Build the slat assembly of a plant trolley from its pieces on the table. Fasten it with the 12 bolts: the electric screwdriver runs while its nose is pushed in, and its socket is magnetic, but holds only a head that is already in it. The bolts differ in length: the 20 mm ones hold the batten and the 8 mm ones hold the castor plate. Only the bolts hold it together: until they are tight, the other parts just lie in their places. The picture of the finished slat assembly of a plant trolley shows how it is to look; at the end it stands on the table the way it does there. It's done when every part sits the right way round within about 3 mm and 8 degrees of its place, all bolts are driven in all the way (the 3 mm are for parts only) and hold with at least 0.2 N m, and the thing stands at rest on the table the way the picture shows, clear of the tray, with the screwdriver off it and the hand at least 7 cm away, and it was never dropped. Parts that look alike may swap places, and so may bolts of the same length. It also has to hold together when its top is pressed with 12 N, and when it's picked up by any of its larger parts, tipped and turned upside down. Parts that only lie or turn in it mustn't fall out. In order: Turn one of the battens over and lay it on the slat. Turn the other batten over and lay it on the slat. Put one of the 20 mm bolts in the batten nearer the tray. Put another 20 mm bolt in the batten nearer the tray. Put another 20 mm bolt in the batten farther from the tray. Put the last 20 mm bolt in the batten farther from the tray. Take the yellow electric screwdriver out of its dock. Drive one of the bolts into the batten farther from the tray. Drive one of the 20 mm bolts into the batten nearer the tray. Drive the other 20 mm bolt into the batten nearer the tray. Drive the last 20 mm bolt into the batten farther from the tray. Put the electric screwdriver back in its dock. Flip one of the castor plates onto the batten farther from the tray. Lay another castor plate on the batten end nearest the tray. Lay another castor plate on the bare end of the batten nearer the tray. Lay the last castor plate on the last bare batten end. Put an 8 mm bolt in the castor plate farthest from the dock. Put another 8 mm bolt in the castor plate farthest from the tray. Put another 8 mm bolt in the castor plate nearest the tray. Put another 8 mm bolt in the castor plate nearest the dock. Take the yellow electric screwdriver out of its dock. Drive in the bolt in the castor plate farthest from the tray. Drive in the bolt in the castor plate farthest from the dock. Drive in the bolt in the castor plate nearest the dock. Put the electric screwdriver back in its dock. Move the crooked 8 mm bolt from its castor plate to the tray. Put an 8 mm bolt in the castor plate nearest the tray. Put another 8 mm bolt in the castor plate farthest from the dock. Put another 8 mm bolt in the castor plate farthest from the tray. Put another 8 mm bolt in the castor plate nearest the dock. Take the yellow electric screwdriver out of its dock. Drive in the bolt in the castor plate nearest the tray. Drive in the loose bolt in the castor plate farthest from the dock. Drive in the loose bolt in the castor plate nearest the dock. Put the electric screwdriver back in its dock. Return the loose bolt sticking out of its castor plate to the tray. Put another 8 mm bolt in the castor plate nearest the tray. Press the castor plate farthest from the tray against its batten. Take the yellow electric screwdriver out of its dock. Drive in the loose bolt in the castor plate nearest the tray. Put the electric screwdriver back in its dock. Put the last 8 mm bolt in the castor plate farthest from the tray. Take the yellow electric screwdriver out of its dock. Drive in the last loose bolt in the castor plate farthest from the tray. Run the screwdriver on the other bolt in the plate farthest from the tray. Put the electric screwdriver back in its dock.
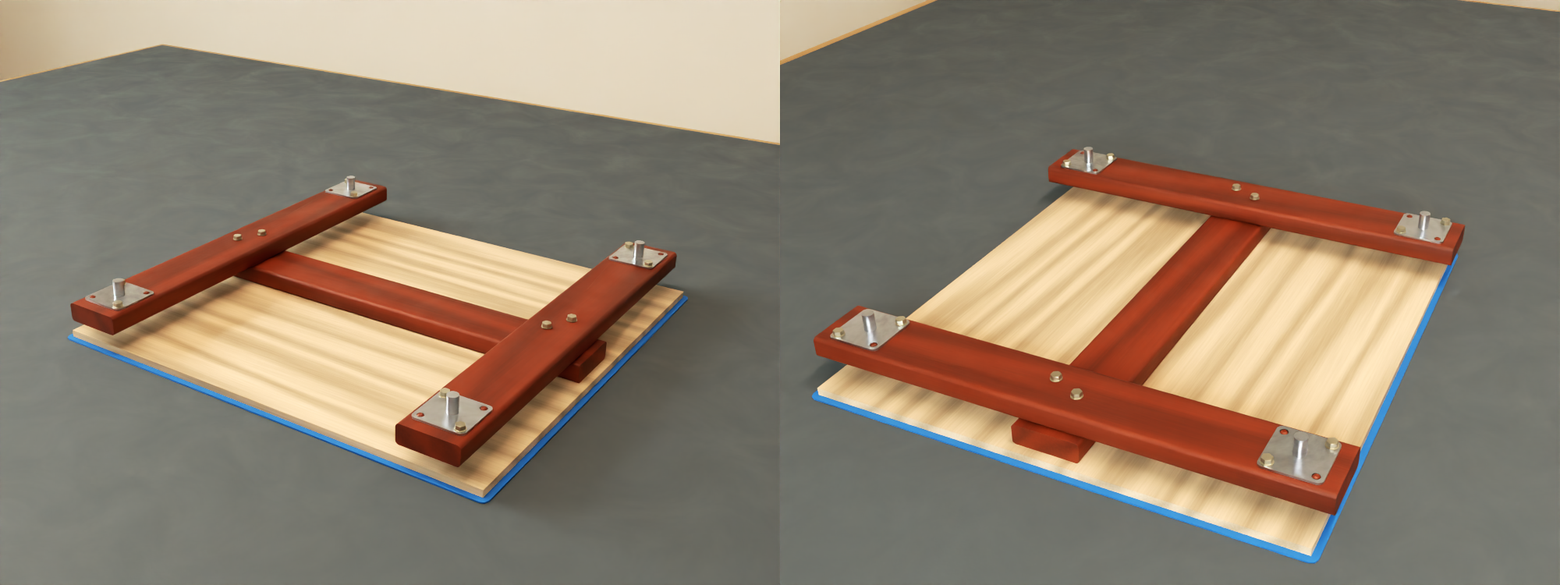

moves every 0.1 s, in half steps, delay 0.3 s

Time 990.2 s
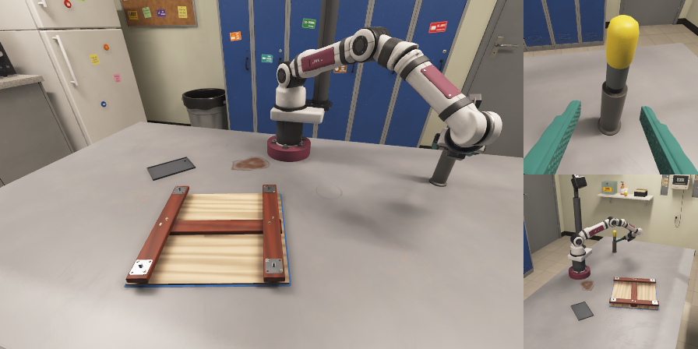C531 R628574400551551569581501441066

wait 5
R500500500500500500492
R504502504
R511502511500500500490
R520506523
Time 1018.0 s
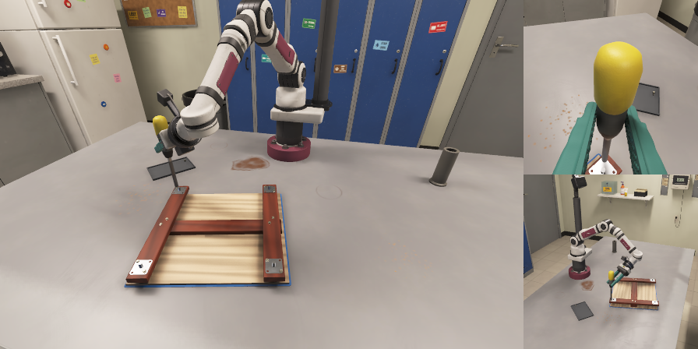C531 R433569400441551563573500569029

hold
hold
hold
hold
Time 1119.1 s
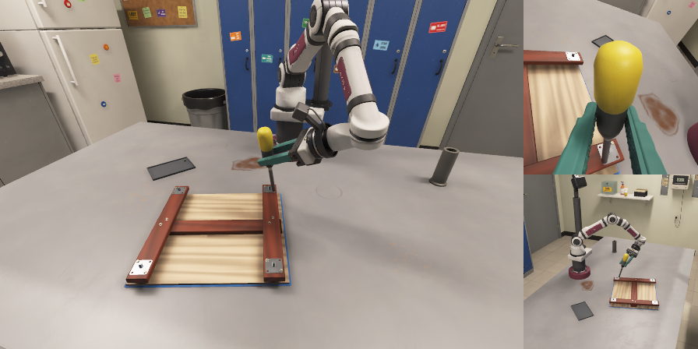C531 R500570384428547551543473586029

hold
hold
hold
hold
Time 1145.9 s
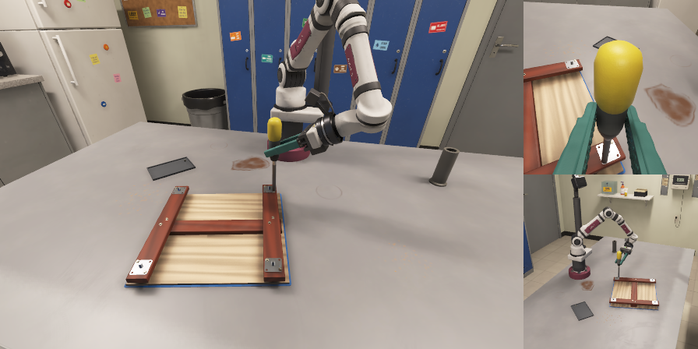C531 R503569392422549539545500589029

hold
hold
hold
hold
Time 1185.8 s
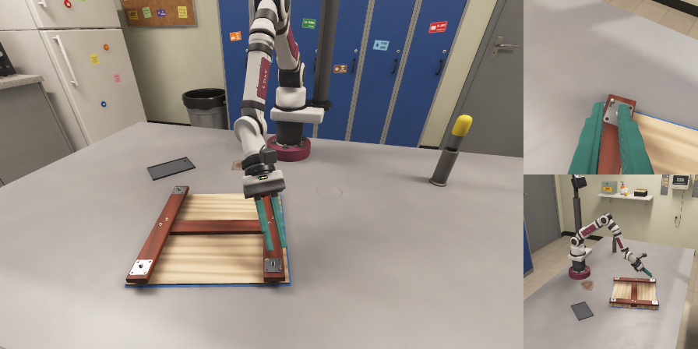C531 R506591331521570432403507477015

R509482491521498487500
R507492491524498492500
R506502494526500498500
R504508494530504504500
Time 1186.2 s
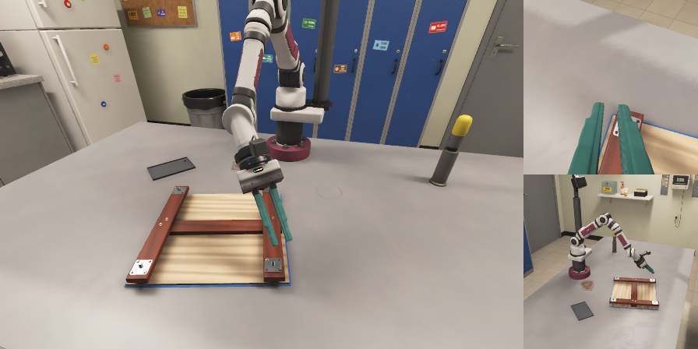C531 R509583328534572440406524476015

R502514494531508512500
R498522496531510518500
R496528494528514522500
R493532492526518526500
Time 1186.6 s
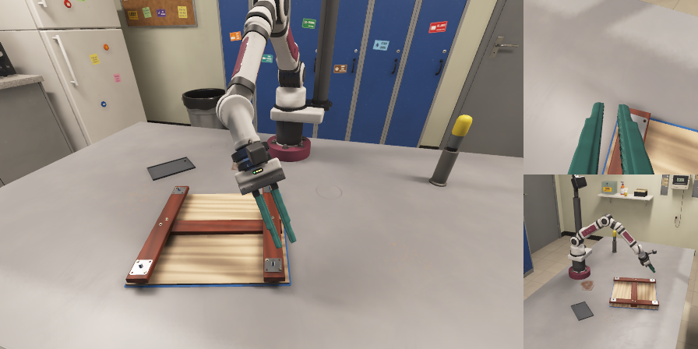C531 R510584327533583455406528483015

R491530491520518527500
R489524491514516525500
R491518493507514520500
R496510494505510514500
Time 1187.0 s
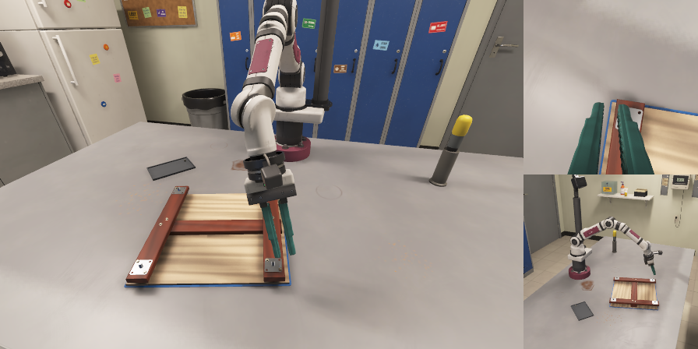C531 R509590325514595471401514498015

R498506496503504510500
R500504500
hold
R500500500500502500500
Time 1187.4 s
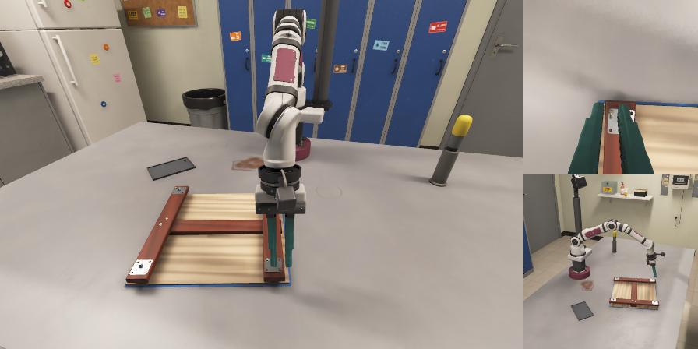C531 R507593324500597477400502507015

hold
hold
hold
hold
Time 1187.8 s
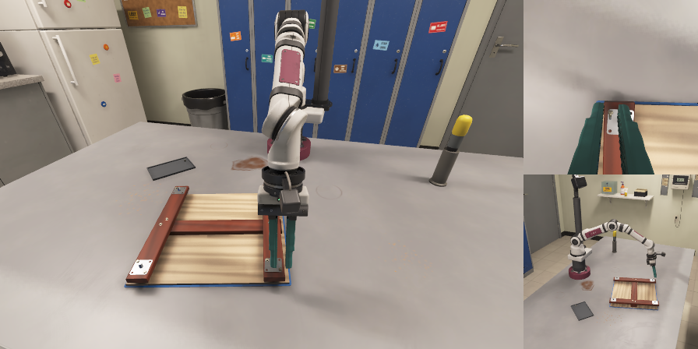C531 R507594324499597477400500507015

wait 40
R500502500500498500495
R500506500
R498508502500496500500
R498512502500496500500
R500516502500494500500
R500516502
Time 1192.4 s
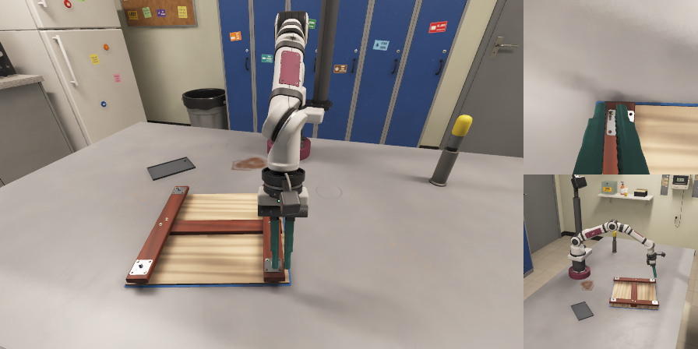C531 R507595324499597477400500505010

R500514502500496500500
R500510500
R502508500
R500506500
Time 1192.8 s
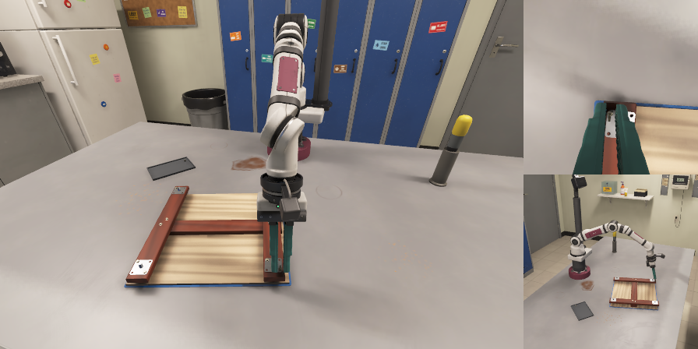C531 R507598324500597477400500502010

R500504502
R500504502
hold
hold
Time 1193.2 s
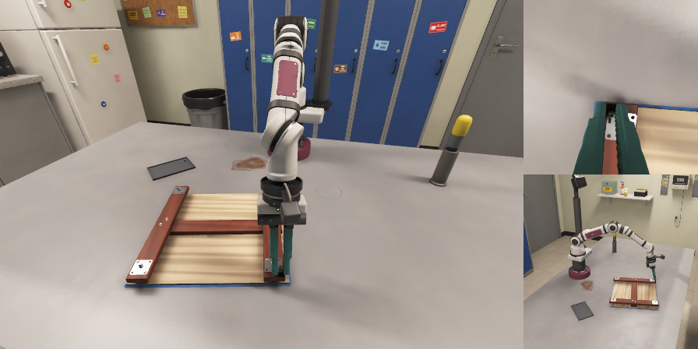C531 R507599324500597477400500502010

R502504502500500500490
hold
hold
hold
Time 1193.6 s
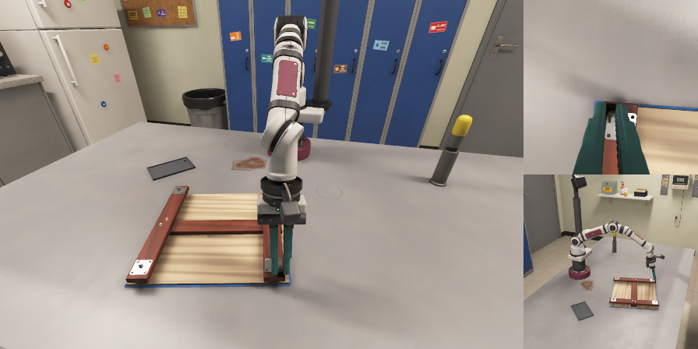C531 R507599325500597476400500502008

hold
hold
hold
hold
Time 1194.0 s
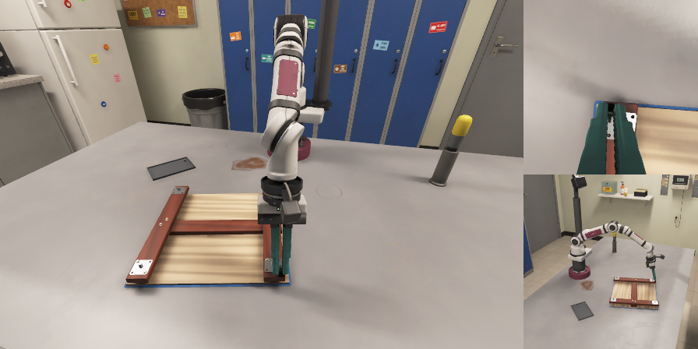C531 R507599325500597476400500502006

hold
hold
hold
hold
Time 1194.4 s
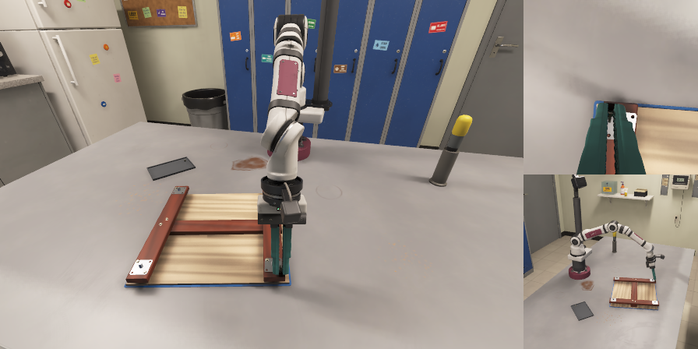C531 R507599325499597476400500502006

hold
hold
hold
hold
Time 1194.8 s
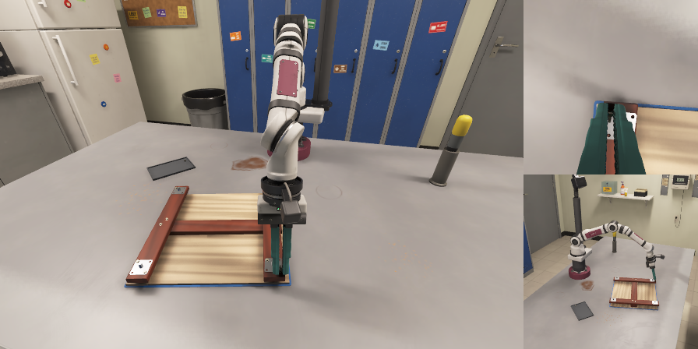C531 R507599325500597476400500502006

hold
hold
hold
hold
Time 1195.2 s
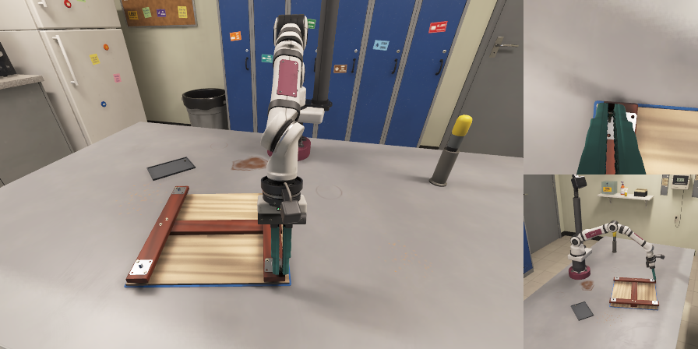C531 R507599325500597476400500502006

hold
hold
hold
hold
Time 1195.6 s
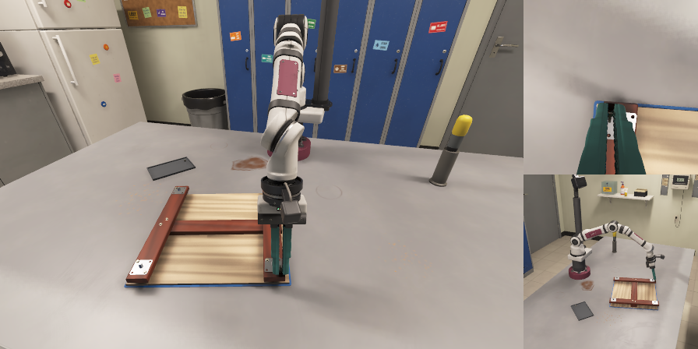C531 R507599325500597476400500502006

hold
hold
hold
hold
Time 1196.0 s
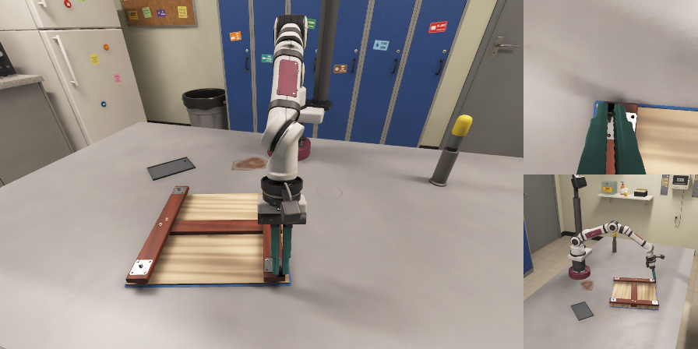C531 R507599325500597476400500502006

hold
hold
hold
hold
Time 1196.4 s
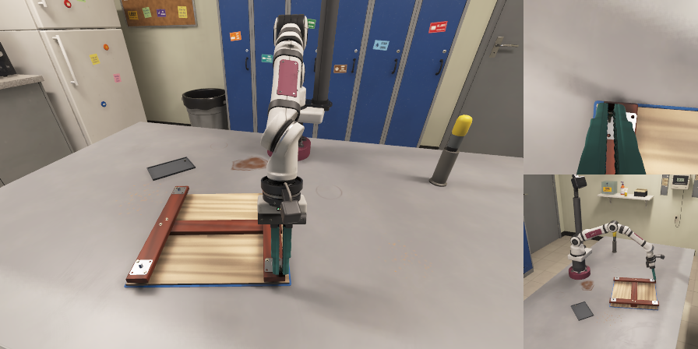C531 R507599325500597476400500502006

hold
hold
hold
hold
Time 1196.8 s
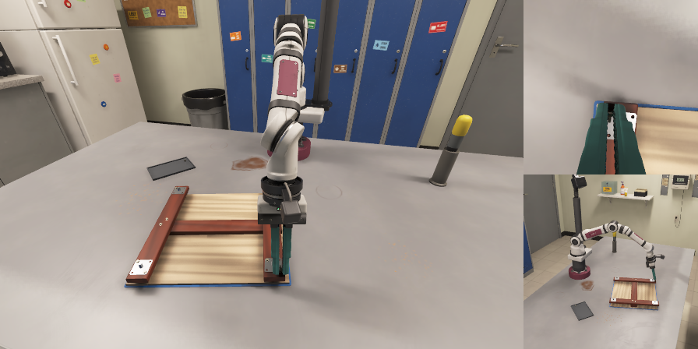C531 R507599325500597476400500502006

hold
hold
hold
hold
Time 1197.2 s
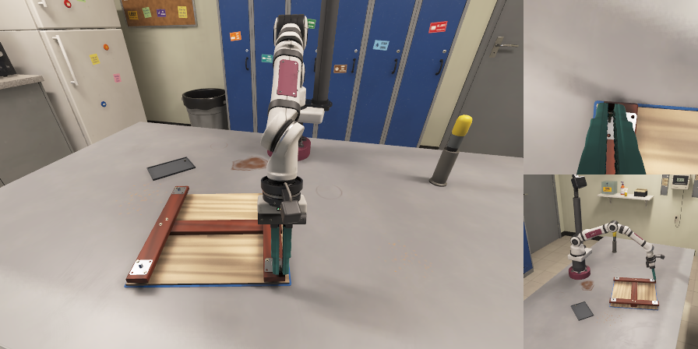C531 R507599325500597476400500502006

hold
hold
hold
hold
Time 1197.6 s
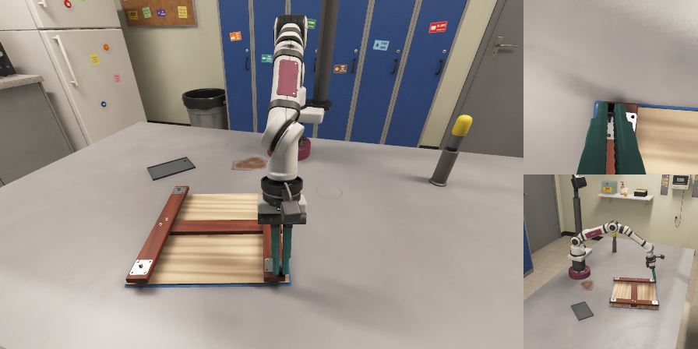C531 R507599325500597476400500502006

hold
hold
hold
hold
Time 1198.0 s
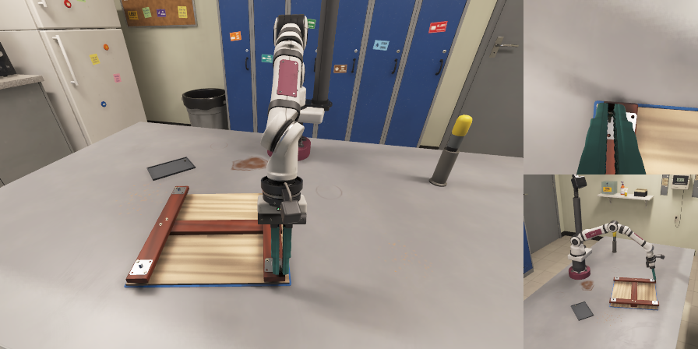C531 R507599325500597476400500502006

hold
hold
hold
hold
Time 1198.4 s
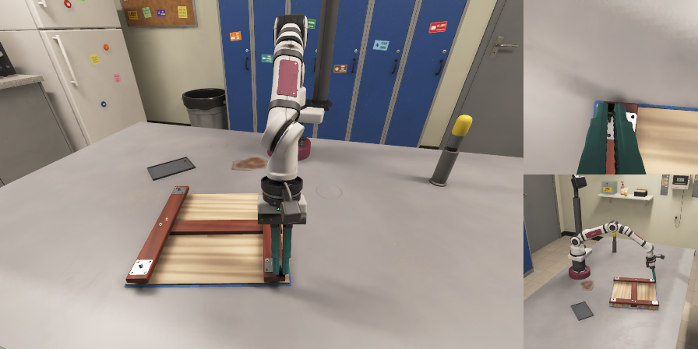C531 R507599325500597476400500502006

hold
hold
hold
R500502502
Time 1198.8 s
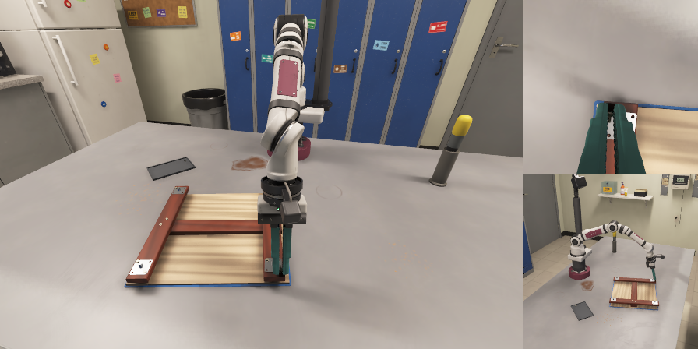C531 R507599325500597476400500502006

R498496504
R489490513
R478480526502498500500
R459472543502496502500
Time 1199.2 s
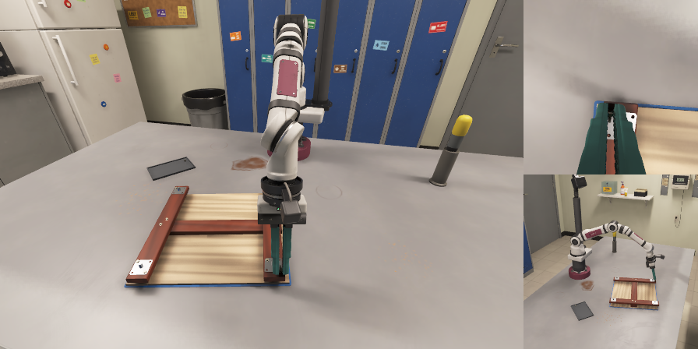C531 R507599325500597476400500502006

R448472554502494502500
R435472571502494502500
R513508487500502500500
hold
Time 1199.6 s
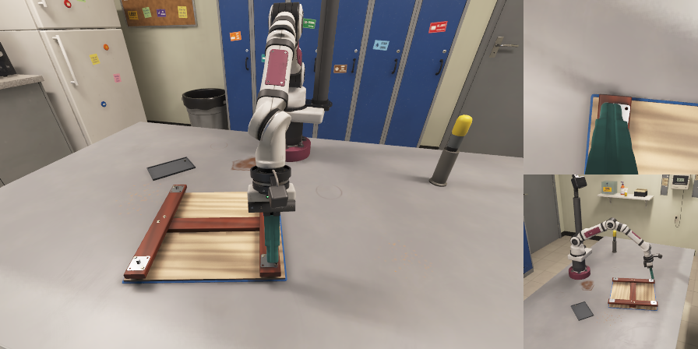C531 R502595330502597475400501499000

hold
R500498500
hold
hold
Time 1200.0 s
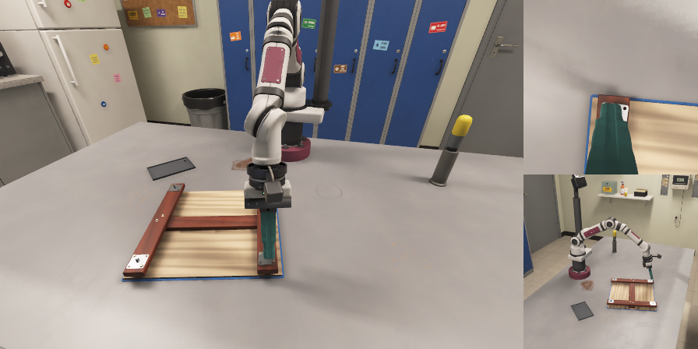C531 R502595331501597475400501500000

hold
hold
hold
hold
hold
hold
hold
hold
hold
hold
hold
hold
hold
hold
hold
hold
R500500500
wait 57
R500500500500500500540
R500496500500500500540
R500490500500500500540
R502488500500500500540
R502488500500500500537
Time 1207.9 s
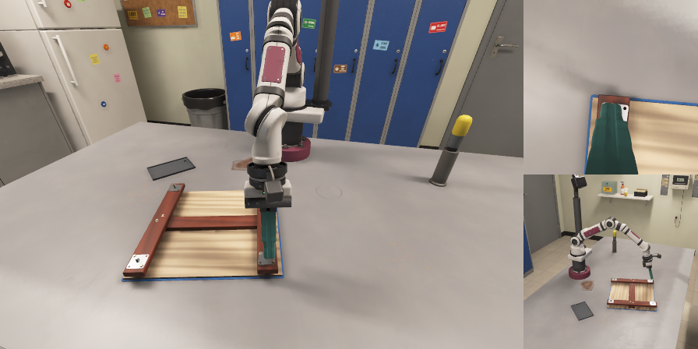C531 R502595330501597475400501500002

R500490500
R500492500
hold
R500498498
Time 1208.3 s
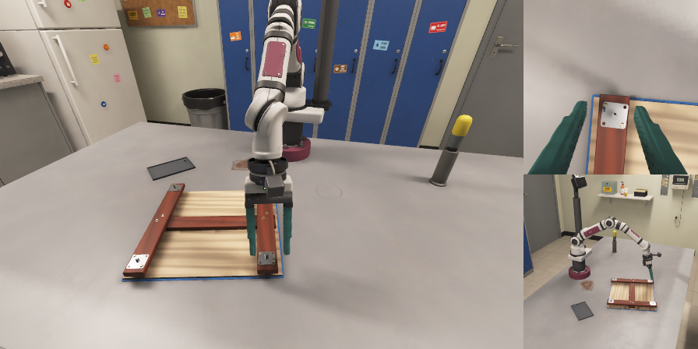C531 R502593330501597475400501500059

hold
hold
hold
hold
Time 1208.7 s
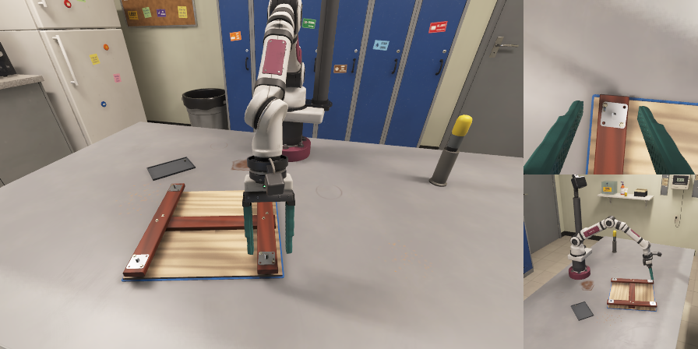C531 R502592330501597475400501500060

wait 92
R500500500500500500505
R500498500500496502500
R500498502502490504500
R502496504503480508500
R504494504503472514500
R504492506505462518500
R503492508507452522504
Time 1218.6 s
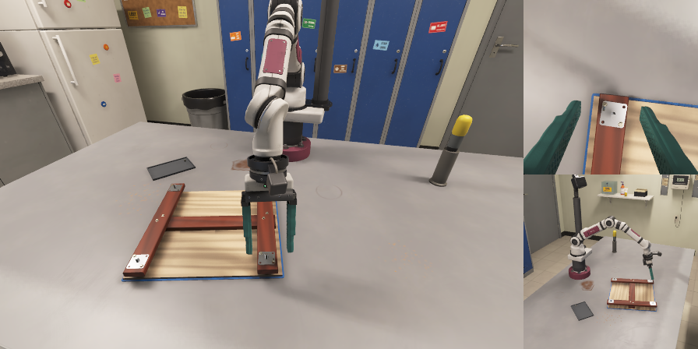C531 R502591331500597476400498492065

R503492508510446525500
R502492506512444527500
R504492504512444527500
R504492506514444527500
